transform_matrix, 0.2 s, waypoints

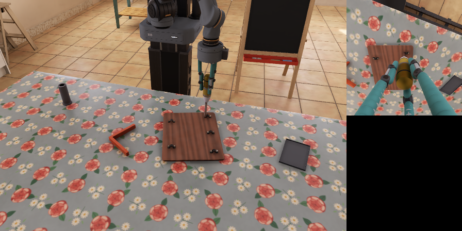R 421 335 169, 1 1 -100, -87 50 0, 36. Base. Camera 1403 489 766, -76 -24 -60, -29 96 -1
matrix: -0.499 -0.866 0.010 0.421 -0.866 0.499 0.008 0.335 -0.012 -0.004 -1.000 0.169; gripper: 0.036
base: 0.000 0.000 0.000

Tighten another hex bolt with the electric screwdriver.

matrix: -0.500 -0.866 0.012 0.422 -0.866 0.500 0.012 0.335 -0.017 -0.005 -1.000 0.167; gripper: 0.000
